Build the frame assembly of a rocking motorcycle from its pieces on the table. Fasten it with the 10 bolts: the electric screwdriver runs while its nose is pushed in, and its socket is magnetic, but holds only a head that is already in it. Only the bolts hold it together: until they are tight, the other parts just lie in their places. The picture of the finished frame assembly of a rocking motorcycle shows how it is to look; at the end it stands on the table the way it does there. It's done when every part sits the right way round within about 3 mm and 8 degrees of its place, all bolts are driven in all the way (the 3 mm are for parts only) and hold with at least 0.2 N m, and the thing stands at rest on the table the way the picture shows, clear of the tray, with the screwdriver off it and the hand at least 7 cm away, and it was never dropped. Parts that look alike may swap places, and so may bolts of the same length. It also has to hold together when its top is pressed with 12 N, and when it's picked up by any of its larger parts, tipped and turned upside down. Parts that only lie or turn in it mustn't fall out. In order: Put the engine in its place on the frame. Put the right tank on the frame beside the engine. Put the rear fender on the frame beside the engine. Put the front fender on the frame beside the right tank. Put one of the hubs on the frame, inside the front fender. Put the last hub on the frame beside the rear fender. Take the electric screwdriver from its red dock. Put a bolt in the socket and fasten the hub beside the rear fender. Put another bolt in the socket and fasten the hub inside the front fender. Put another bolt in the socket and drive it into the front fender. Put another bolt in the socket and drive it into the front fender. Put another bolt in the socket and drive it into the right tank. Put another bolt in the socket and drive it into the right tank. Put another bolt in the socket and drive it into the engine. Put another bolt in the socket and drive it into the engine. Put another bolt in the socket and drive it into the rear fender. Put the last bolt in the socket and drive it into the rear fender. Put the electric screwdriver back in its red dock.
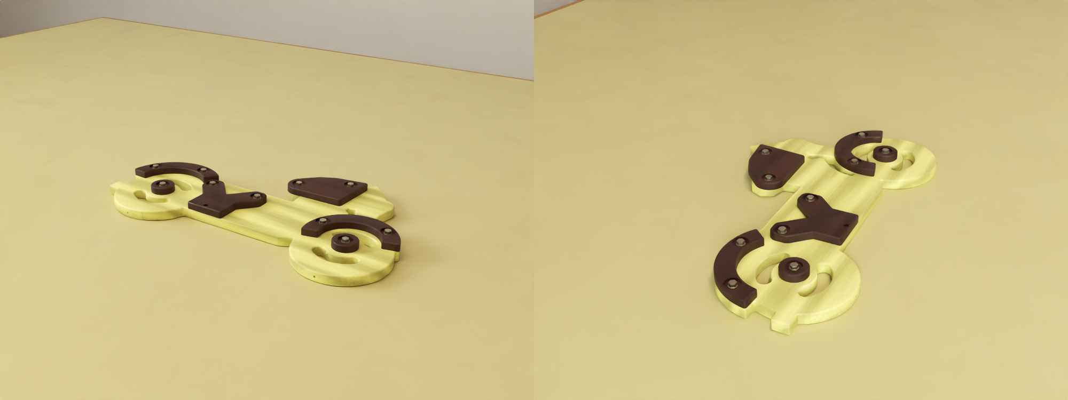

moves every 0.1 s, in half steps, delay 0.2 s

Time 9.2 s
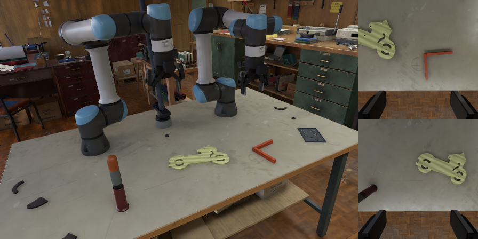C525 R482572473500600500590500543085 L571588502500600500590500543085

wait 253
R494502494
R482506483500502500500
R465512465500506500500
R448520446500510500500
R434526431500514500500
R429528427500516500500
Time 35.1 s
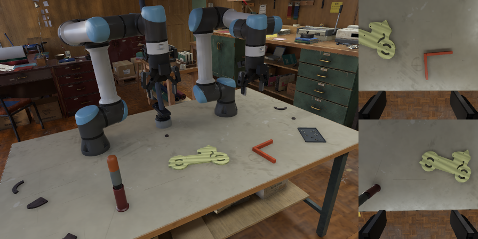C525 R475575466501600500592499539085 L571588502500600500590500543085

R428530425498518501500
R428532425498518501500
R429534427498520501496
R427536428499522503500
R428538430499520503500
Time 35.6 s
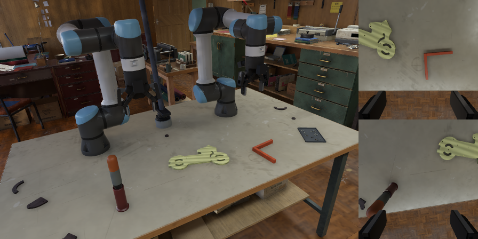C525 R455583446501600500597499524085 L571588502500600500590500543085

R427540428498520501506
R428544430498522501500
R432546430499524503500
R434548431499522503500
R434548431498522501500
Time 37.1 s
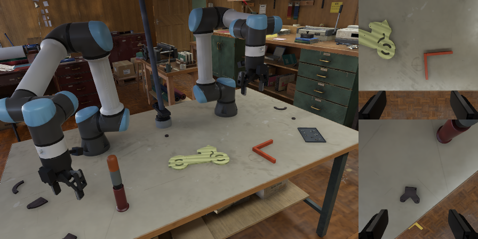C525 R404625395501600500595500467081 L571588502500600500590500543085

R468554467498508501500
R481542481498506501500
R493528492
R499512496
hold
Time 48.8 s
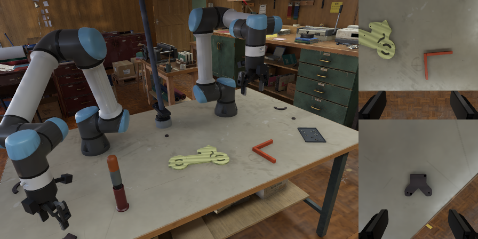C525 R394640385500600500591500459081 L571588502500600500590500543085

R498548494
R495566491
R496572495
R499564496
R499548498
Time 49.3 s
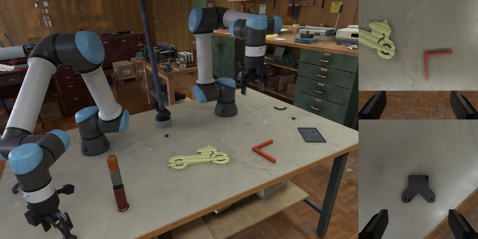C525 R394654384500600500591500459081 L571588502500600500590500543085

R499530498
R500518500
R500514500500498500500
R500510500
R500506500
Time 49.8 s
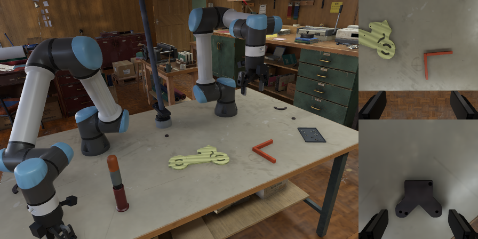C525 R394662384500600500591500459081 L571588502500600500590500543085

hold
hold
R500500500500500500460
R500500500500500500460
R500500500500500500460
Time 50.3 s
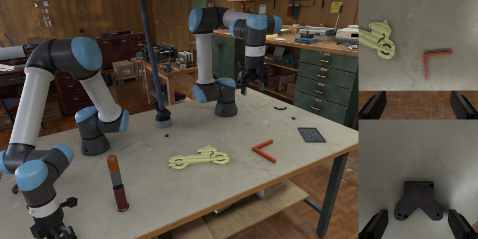C525 R394663384500600500591500460074 L571588502500600500590500543085

R500500500500500500490
R500500500500500500490
R500500500500500500490
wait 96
R502492499 L495500497498500501500
R502476499502500499500 L479502494494500500500
R512456504506502500500 L459504491485500501500
R534438512517502501500 L437506483475500502500
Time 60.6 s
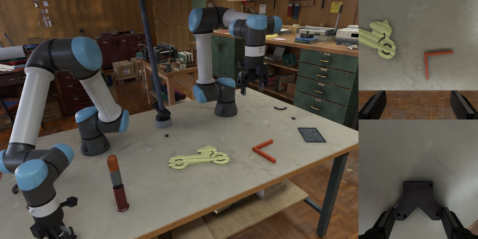C525 R394662384500600500591500460064 L570588501500600499590500543085

R555430519526502502500 L419508479467500503500
R570434527532502502500 L412510477459500503500
R580444532536502500500 L411510473453500503466
R587450532538502500500 L413508473451500504500
R591456532542502500500 L413506473451500504500
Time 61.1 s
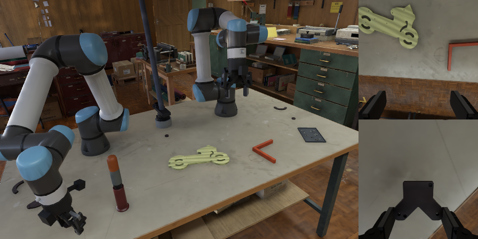C525 R406646388500598519591508459064 L552590496499596472590513541085

R589462533542504500500 L415506474449500505500
R591466537544504500500 L417508473449502505500
R589464539546504499500 L417510473449502505500
R586464541546504499500 L416508471449502505500
R583466546547504501500 L415508468449502505500
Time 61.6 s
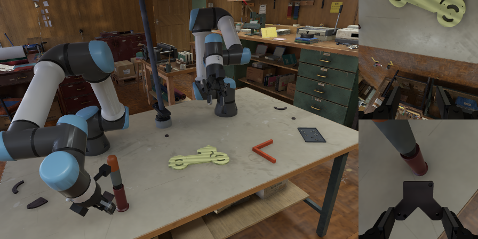C525 R433633398500583556590525463064 L527592488496572431589534529051

R583468552549504500500 L414510466451500504500
R581468557549504500500 L413512462453500505500
R577468560549504500500 L419512460457502504500
R574470563549504500500 L433514457465502503500
R572472569549504500500 L452514459475500502500
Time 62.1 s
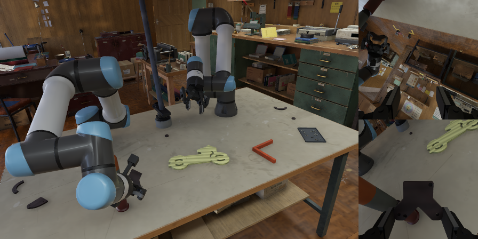C525 R455624412502555584588538473064 L504595479493538408588546512051

R569472572547504501500 L476510466485500501500
R566474577547504501500 L492506475492502501500
R562476578544506500500 L498504488496502501500
R559478581542506500500
R557474582540504501500 L500500500
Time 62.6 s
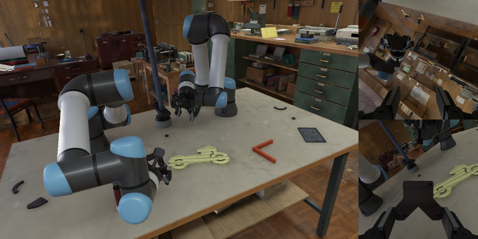C525 R473616432505517598588547488064 L497597472493526404587548506051

R555474583540502501500
R555474583536502500500
R551476582532504502500
R543480576528504501500
R531484561520502502500
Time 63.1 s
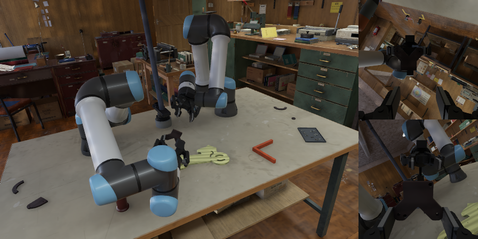C525 R488609454507484598587549502064 L497597472492526404587548506051

R520490546511502501500
R507494527506502500500
R502498512
R501500504500500500500
hold
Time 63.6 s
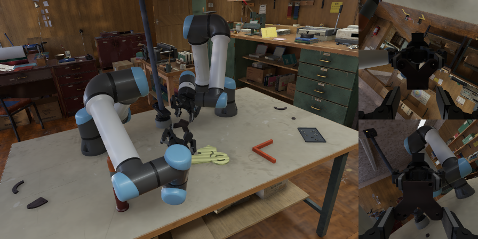C525 R492607465508473596587549506064 L497597472492526404587548506051

hold
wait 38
L501502496
L499504490
L498506482
L499506477
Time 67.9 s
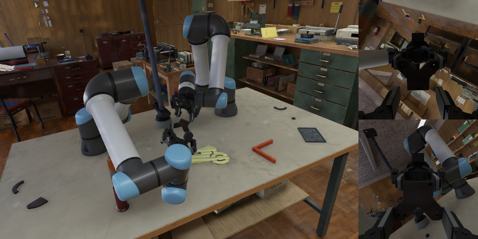C525 R492607465508474596587549506064 L497597471492526404587548506051

L499506477
L497506484
L499502490
hold
hold
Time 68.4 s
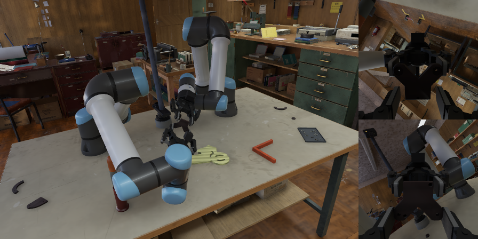C525 R492607465508474596587549506064 L497599466492526404587548506051

L500502500500500500460
L500500500500500500460
L500500500500500500460
L500500500500500500490
L500500500500500500490
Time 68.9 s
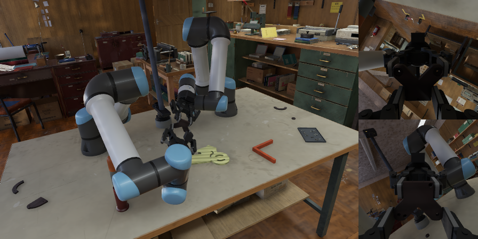C525 R492607465508473596587549506064 L497599466492526404587548506038

L500500500500500500490
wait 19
R500500500500500500514
R500500500500500500513
hold
hold
hold
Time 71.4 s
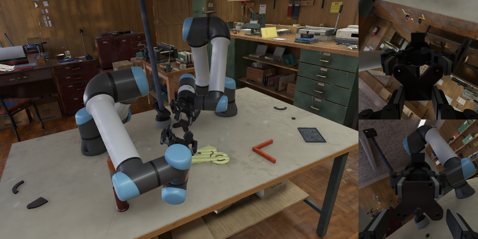C525 R492607465508474596587549506078 L497599466492526404587548506038

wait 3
R499502492 L501498508
R498506475 L502494525502500499500
R483504455494500500500 L503508539511502496500
R459498442486500503500 L507534551528504488500
R436490437480502503500 L508558550540506482500
R423482442478502503500 L509572539550508481500
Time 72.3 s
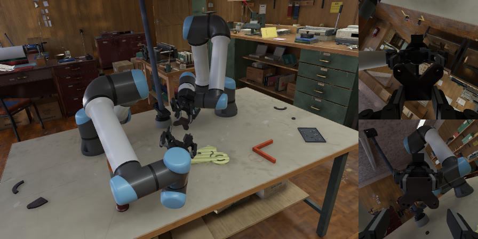C525 R490607458508477597587549504078 L497600472492532405588546508038

R417476448476502504500 L509578527555508481500
R414474453472500503500 L509578520556510483500
R416474457470500504500 L508576518556510485500
R414472457468500505500 L508574518556510485500
R414474457468500505483 L508574516557512487500
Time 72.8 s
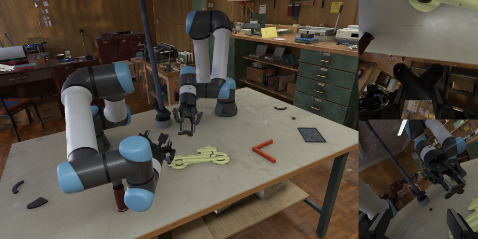C525 R468602443511499599585552491078 L500620480494571430596524516037

R416472457468500505500 L507574515556512490500
R412474458466502505500 L507578515556510491500
R411478463466502505500 L508580516555510494500
R411484467464500506500 L505580515549508496500
R407490470464500506500 L504576511542506499500
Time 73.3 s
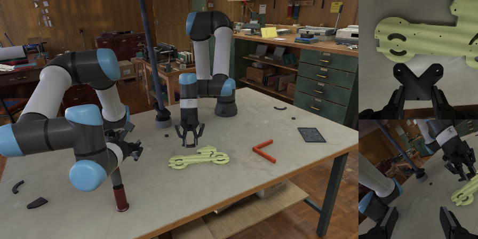C525 R447596433512526596583551476061 L502639484498595469599506514038

R407498475464500506500 L502560506527504499500
R404508478464500506500 L501540504513502500500
R404516484462500507500 L500520500
R404524486462500507500
R406530492462500507500
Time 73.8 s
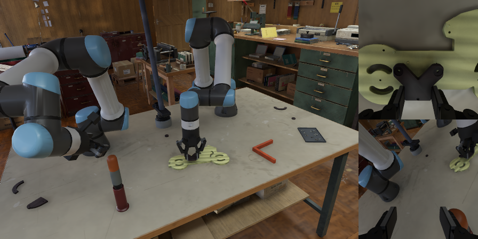C525 R419595425511558581579544457061 L502657486500600501599500510038

R406538498462500507500
R412544502462500507500 L500500500
R413548506462500507500
R417550509462502507500
R415552510464502506500
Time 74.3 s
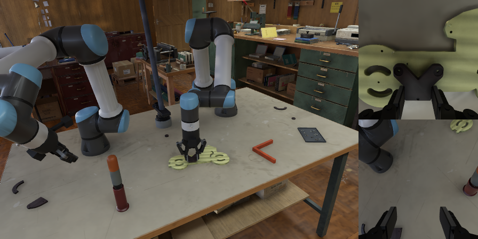C525 R396603424509579560576533444061 L502657486500600500599500510038

R415552510464500506500
R415552512465500508500
R416552514467500507500
R415556512468500507500
R417558509470500506500
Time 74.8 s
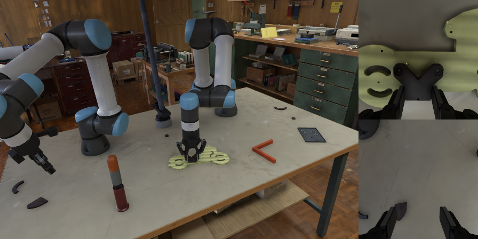C525 R371618427506595530573516434061 L502657486500600500599500510038

R418558509472500505500
R427558510475500506500
R439556508479500505500
R456548507484500503500
R476538504491500503500
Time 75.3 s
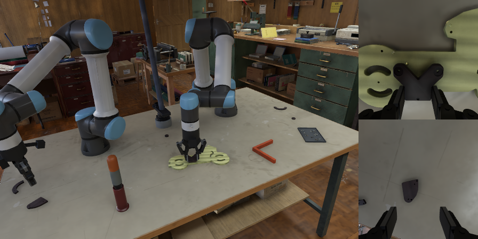C525 R349634429502600506572503431061 L502657486500600500599500510038

R490524501
R498512501
R500502500498500501500
hold
hold
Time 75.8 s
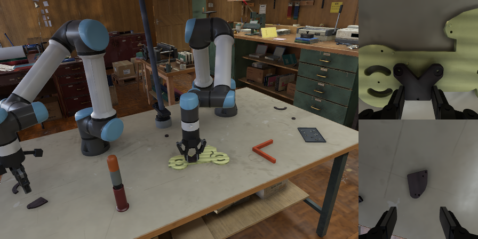C525 R344640430500600500572500431061 L502657486500600500599500510038

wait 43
L501502502
L501504504
L501506504497498499500
L501508504
L501508504
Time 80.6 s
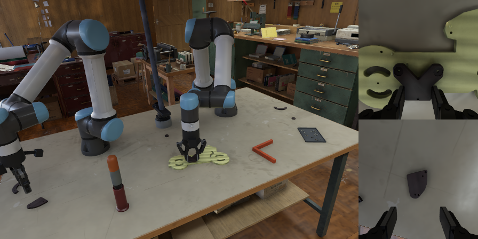C525 R344640430500600500572500431061 L503658487500600500599500510038

L503508501
hold
L500504500
hold
hold
L500502500
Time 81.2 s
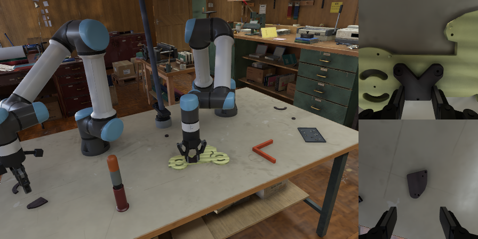C525 R344640430500600500572500431061 L503659487500600499599500511038

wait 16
L500502500500500500514
L500502500500500500509
hold
hold
hold
hold
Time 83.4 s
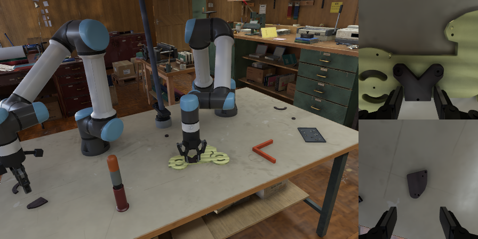C525 R344640430500600500572500431061 L503660487500600499599500511047

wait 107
R503506501 L500496500
R506516506 L500484500
R511530513 L500466500
R517552524 L504444501
R517566526 L508432504
R513566519 L513434506
